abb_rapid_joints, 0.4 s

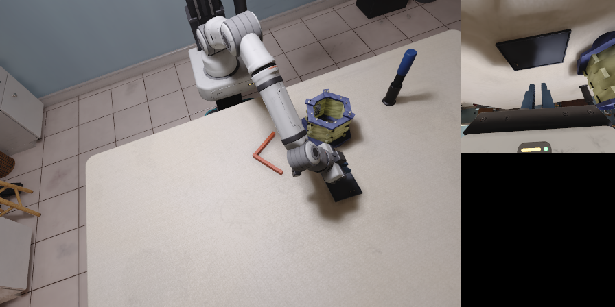R joints -11 52 73 50 59 75, 706 272 93, -2 66 -75, -100 3 5, 12. Torso joints 419. Base. Camera 1062 -42 937, -53 -2 -85, 23 96 -17
MoveAbsJ [-10.8,52.3,73.2,49.7,58.9,75.1], vmax, fine, tool0;
g_MoveTo 12.2;
Set_torso [418.9];
Set_base [0.0,0.0,0.0];

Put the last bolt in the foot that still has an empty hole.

MoveAbsJ [-6.1,66.7,59.5,62.8,68.4,60.5], vmax, fine, tool0;
